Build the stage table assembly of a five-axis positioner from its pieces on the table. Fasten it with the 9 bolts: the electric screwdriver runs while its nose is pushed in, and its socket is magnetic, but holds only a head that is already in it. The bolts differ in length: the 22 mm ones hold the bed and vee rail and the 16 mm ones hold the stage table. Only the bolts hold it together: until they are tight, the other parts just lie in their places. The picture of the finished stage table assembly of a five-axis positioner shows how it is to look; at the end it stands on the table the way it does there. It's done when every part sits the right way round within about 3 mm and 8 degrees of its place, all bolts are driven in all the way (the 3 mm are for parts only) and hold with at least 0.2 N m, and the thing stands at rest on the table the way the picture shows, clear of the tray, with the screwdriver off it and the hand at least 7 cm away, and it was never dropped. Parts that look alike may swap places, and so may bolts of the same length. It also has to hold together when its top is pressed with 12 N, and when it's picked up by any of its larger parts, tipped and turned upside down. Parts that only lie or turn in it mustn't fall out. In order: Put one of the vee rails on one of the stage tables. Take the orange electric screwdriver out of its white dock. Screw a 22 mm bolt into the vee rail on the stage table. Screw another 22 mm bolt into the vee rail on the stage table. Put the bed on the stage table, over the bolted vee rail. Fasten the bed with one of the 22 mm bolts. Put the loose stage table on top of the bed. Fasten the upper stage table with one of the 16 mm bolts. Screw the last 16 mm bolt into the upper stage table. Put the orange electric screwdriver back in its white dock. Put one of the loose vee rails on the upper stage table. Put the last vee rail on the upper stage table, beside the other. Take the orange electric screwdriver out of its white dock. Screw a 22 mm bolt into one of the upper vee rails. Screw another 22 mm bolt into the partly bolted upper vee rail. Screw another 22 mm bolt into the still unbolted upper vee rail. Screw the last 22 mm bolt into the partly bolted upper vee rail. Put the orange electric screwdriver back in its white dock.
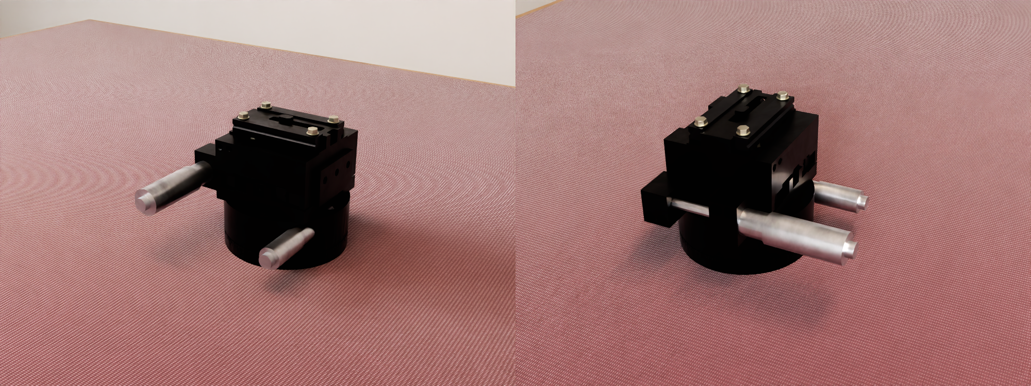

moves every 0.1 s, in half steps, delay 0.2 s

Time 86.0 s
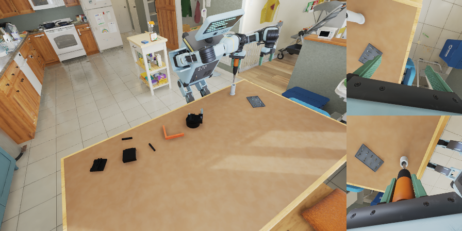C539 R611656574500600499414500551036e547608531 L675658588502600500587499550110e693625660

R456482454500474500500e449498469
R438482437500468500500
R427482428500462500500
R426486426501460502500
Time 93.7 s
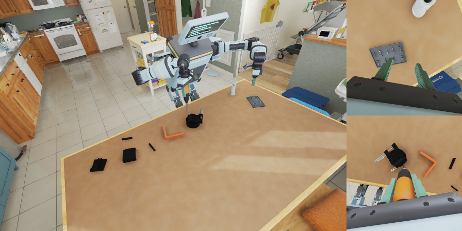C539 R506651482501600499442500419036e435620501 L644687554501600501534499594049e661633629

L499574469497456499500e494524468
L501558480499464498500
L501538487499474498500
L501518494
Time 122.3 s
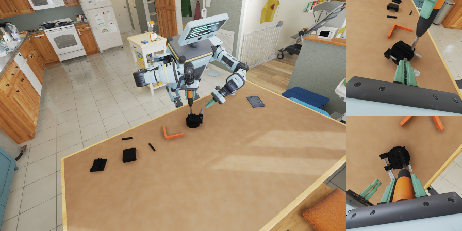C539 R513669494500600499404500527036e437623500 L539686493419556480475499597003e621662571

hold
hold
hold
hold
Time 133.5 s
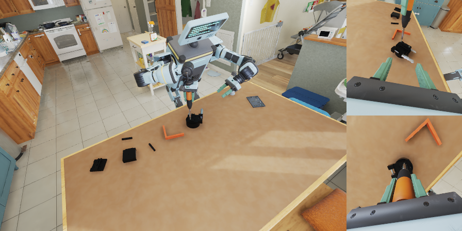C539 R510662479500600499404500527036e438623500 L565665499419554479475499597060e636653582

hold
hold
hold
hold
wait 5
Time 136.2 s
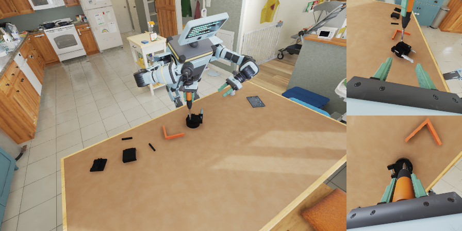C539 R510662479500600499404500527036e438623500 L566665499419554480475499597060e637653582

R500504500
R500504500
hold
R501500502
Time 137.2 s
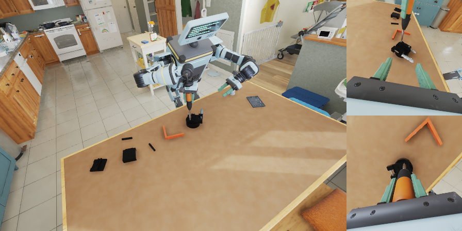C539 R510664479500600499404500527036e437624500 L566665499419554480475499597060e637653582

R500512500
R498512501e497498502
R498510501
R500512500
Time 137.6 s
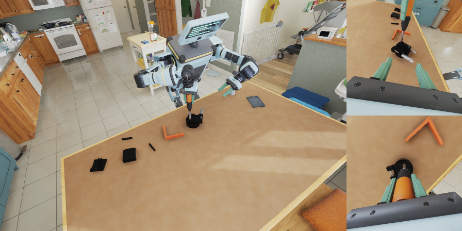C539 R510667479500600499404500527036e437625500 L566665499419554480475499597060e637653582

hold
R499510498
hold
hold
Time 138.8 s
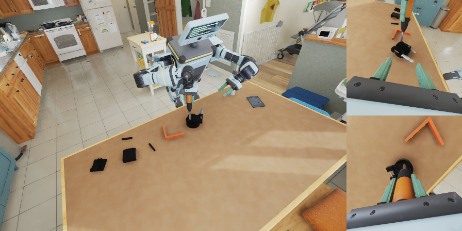C539 R510668479500600499404500527036e437625500 L566665499419554480475499597060e637653582

hold
hold
R500510500
hold
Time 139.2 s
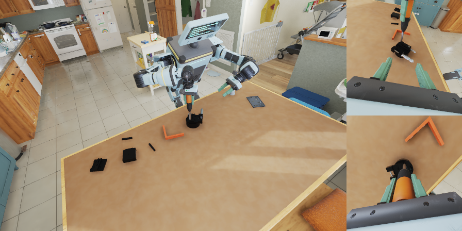C539 R510668479500600499404500527036e437625500 L566665499419554480475499597060e637653582

hold
hold
hold
hold
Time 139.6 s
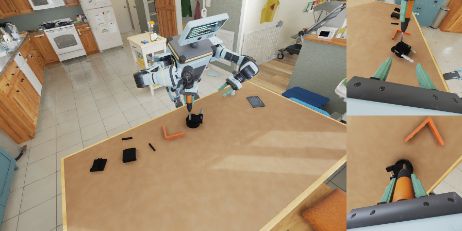C539 R510668479500600499404500527036e437625500 L566665499419554480475499597060e637653582

hold
R500510500
hold
R498508501
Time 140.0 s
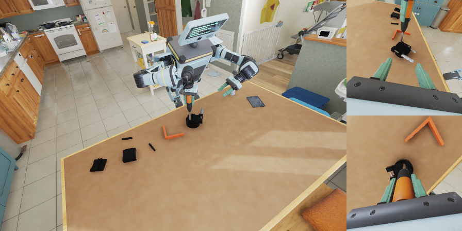C539 R510668479500600499404500527036e437625500 L566665499419554480475499597060e637653582

hold
R500508500
hold
hold
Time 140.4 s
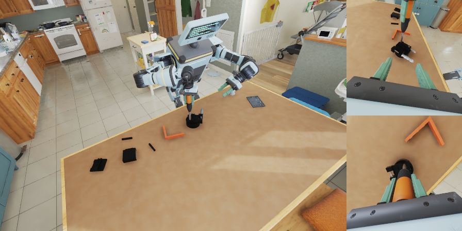C539 R510668479500600499404500527036e436625500 L566665499419554480475499597060e637653582

R500508500
hold
R500508500
hold
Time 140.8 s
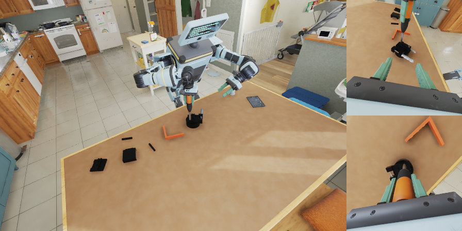C539 R510668479500600499404500527036e437625500 L566665499419554480475499597060e637653582

R500508500
hold
R500510500
hold
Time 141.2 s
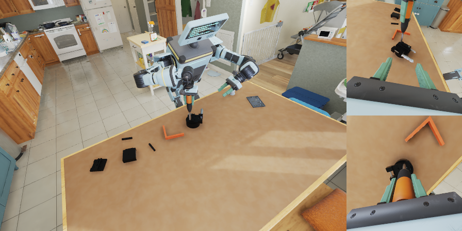C539 R510669479500600499404500527036e437625500 L566665499419554480475499597060e637653582

hold
hold
hold
R500508500
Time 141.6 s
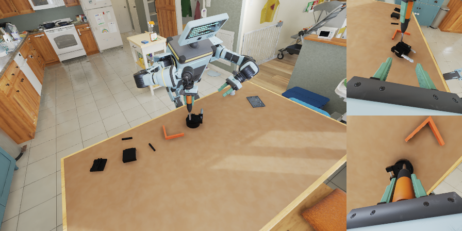C539 R510669479500600499404500527036e437625500 L566665499419554480475499597060e637653582

hold
hold
R500508500
hold
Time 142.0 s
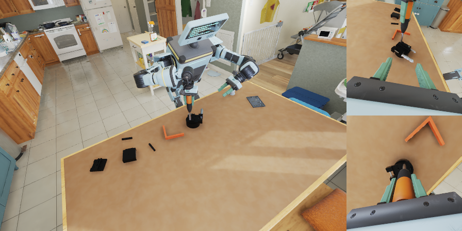C539 R510669479499600499404500527036e437625500 L566665499419554480475499597060e637653582

hold
R500508500
hold
hold
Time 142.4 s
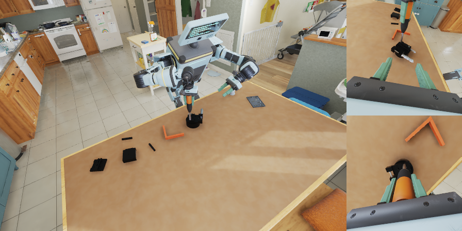C539 R510669479500600499403500526036e437625500 L566665499419554480475499597060e637653582

hold
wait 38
R500504500 L501502502498504497500
R500494500 L503506505490510488500
R500484500 L503514508480518477500
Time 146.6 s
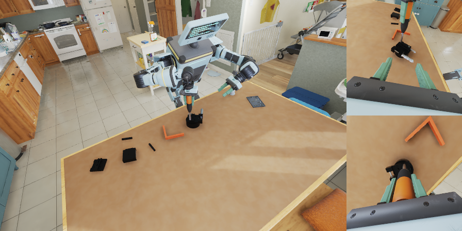C539 R510669479500600499404500527036e437625500 L566665499419554480475499597060e637653582

R500476500 L506524513476528466500
R498464501 L505532516472534461500e496472493
R499466503 L506534517471538459500
R500476500 L506538517473540458511
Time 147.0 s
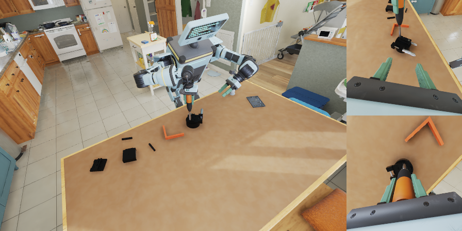C539 R510666479500600499404500527036e437624500 L567668501426565483490514598060e636651581

R500490500 L506542517477542460500
L507536515480546461540
L508538516482548461533
L509538518485548462500
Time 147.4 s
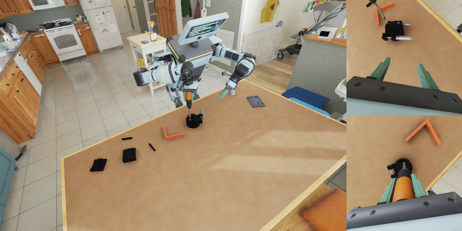C539 R510661479500600499404500527036e437622500 L568676505444582487527532591071e635646579

L508536516488550463500
L508536516492552465500e481480481
L508536516494552466500
L509532513497550466500
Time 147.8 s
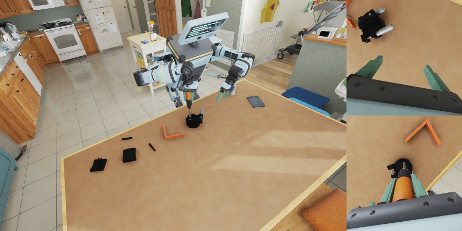C539 R510661479500600499404500527036e437622500 L570684509467594494567528569104e632643575

L507526515501550468500
L508520512503544475500
L505514508503534482500
L505506504503522486500
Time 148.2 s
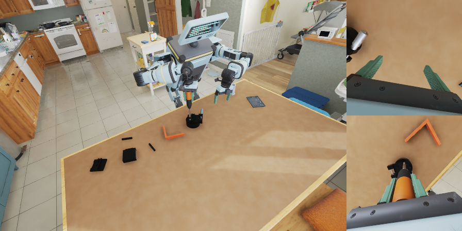C539 R510661479500600499404500527036e437622500 L571691512490600500593509535104e626640571

hold
hold
L498500501500500500500
hold
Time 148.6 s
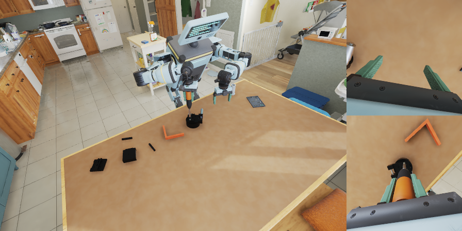C539 R510661479500600499404500527036e437622500 L572693513501600503598498518104e623639569

hold
L500500500 B500499500
B500497500
B500495500
B500493500
B500492500
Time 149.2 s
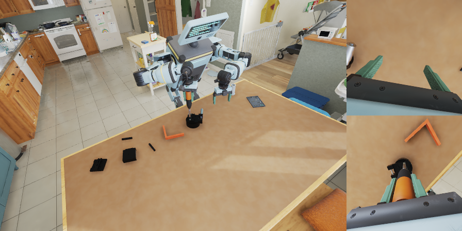C539 R509661479500600499404500527036e437622500 L572693513501600503598498518104e623639569

B500490500
B500488500
B500486500
B500484500
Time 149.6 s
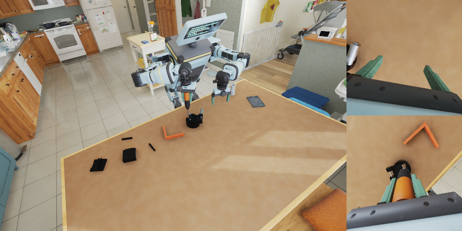C539 R506661477500600499404500527036e434622498 L568693511501600503598499518104e620639567

B500483500
B500481500
B500480500
B500478500
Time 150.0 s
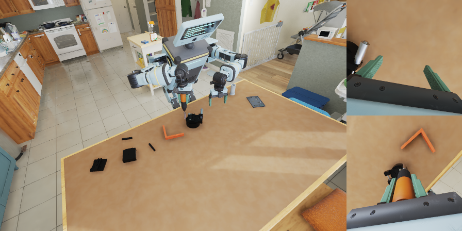C539 R500661473500600499404500527036e428622495 L562693507501600503598498518104e614639563

B500476500
B499475500
B499474500
B500472501
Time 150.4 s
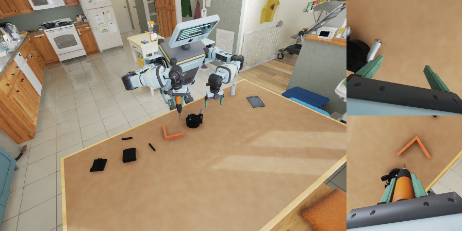C539 R492661469500600499404500527036e419622490 L554693503501600503598499518104e605639559

B500470501
B500469500
B500468500
B500468500
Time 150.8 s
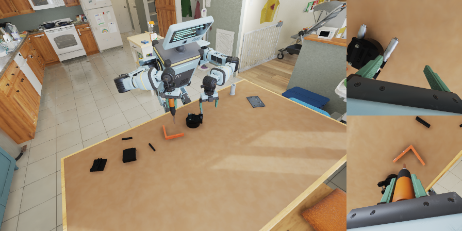C539 R481661463500600499404500527036e409622484 L543693497501600503598499518104e594639553

B500467500
B500465500
B500464500
B500463500
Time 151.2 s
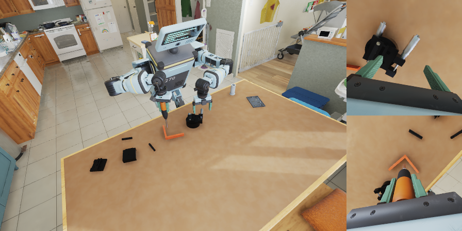C539 R468661456500600499404500527036e396622477 L531693490501600503598498518104e582639546

B499463500
B499462500
B500462500
B500461501
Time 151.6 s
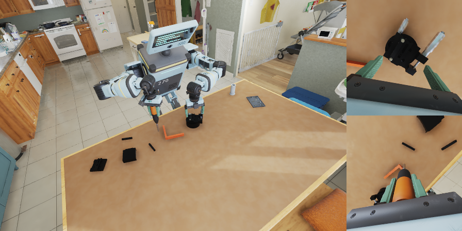C539 R454661447500600499404500527036e382622469 L516693482501600503598498518104e568639538

B500460501
B500460500
B500460500
B500461500
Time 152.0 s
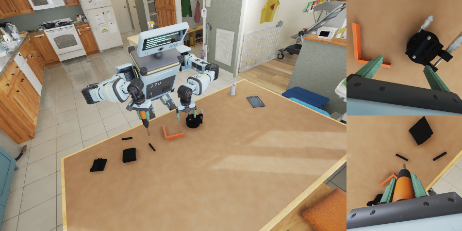C539 R439661439500600499404500526036e367622460 L502693473501600503598498519104e553639529

B500460500
B499460500
B499460500
B500461500
